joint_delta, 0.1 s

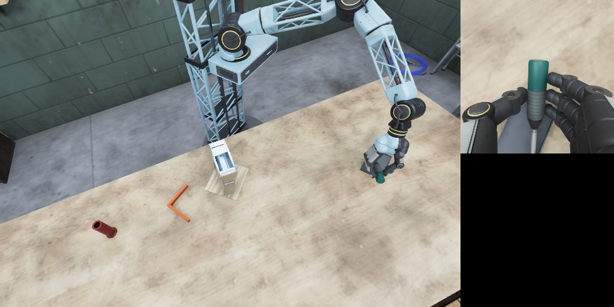R joints -27 71 -50 77 38 41 137, 901 -102 69, 15 -36 -92, -92 -39 0, 25, tips 0 -26 175, 30 23 178, 0 23 178, -30 22 178. Torso joints 527. Base. Camera 770 -830 970, -42 39 -82, 78 62 -10

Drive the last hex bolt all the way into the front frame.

R489504487507500505526485t500522492i500487496m500488496r500487495 B500500500
